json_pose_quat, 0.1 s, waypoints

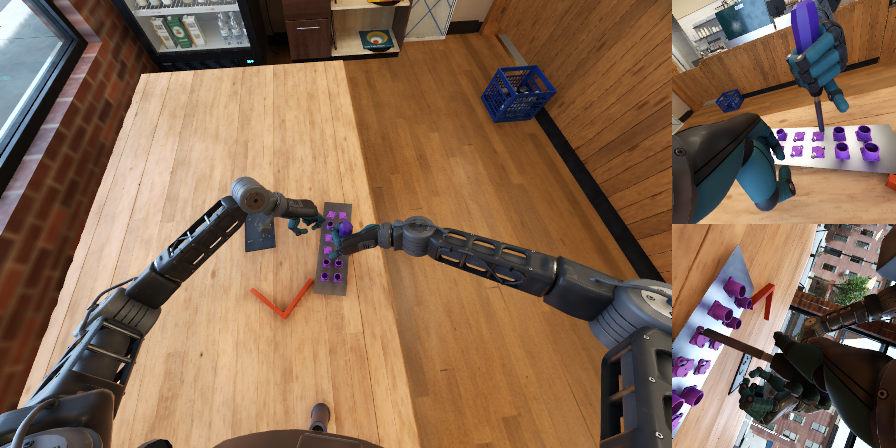R 465 52 139, 59 75 -29, -78 62 0, 0, tips 65 95 79, 21 30 72, 5 27 64, -12 30 63. L 477 118 61, -22 -13 -97, -53 85 0, 3, tips 18 -33 107, 18 -60 108, 6 -43 74, -10 -41 66. Base. Head 7 66. Camera 219 7 706, 41 5 -91, 12 -99 0
{"right": {"position": [0.465, 0.052, 0.139], "rotation": [0.534, -0.349, 0.724, 0.261], "gripper": 0.000, "thumb": [0.065, 0.095, 0.079], "index": [0.021, 0.030, 0.072], "middle": [0.005, 0.027, 0.064], "ring": [-0.012, 0.030, 0.063]}, "left": {"position": [0.477, 0.118, 0.061], "rotation": [0.123, 0.273, -0.953, 0.035], "gripper": 0.003, "thumb": [0.018, -0.033, 0.107], "index": [0.018, -0.060, 0.108], "middle": [0.006, -0.043, 0.074], "ring": [-0.010, -0.041, 0.066]}, "base": [0.000, 0.000, 0.000], "head": [0.122, 1.144]}

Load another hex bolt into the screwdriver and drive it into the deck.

{"right": {"position": [0.465, 0.051, 0.140], "rotation": [0.533, -0.350, 0.725, 0.260], "thumb": [0.064, 0.096, 0.079], "index": [0.021, 0.030, 0.067], "middle": [0.005, 0.030, 0.060], "ring": [-0.012, 0.032, 0.059]}, "left": {"position": [0.477, 0.119, 0.061], "rotation": [0.125, 0.276, -0.952, 0.038], "ring": [-0.010, -0.040, 0.066]}, "head": [0.112, 1.144]}
